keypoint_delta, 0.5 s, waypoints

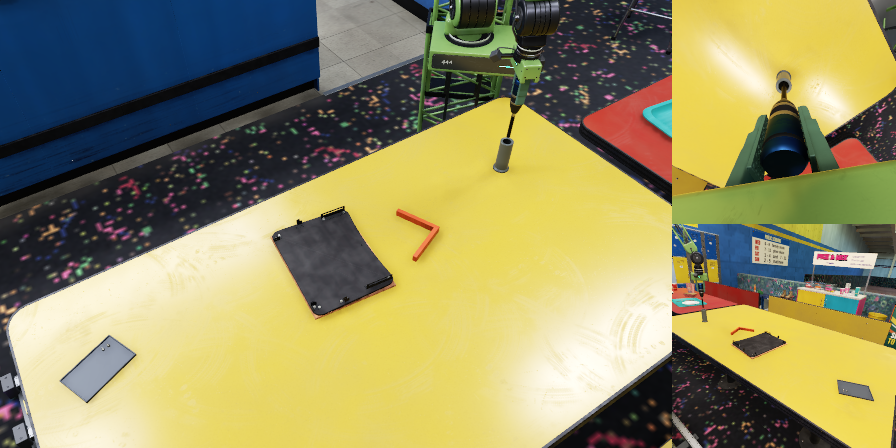R 473 958 1340, 0 100 0, -4 0 100, 36. Base. Camera 1971, -2 73 68, 100 3 0

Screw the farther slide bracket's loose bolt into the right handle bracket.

R500432500499500511500500491 B500500500
